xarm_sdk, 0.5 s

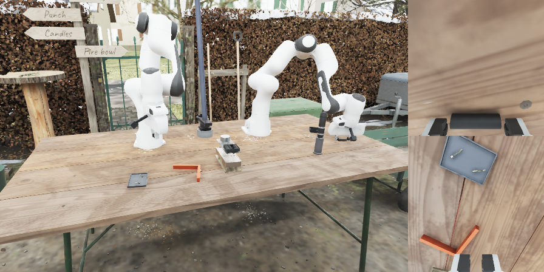R 429 -361 188, 0 0 -100, -97 -26 0, 12. L 345 779 21, -26 8 -96, -31 -95 0, 57. Camera 1521 -467 575, -90 27 -34, 29 96 0
right.set_servo_cartesian([429.2, -361.0, 187.7, 179.9, 0.1, -75.1])
right.set_gripper_position(123)
left.set_servo_cartesian([345.5, 779.4, 20.5, 179.9, 15.9, -18.3])
left.set_gripper_position(610)

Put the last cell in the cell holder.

left.set_servo_cartesian([345.7, 780.4, 22.4, 179.9, 15.8, -18.4])
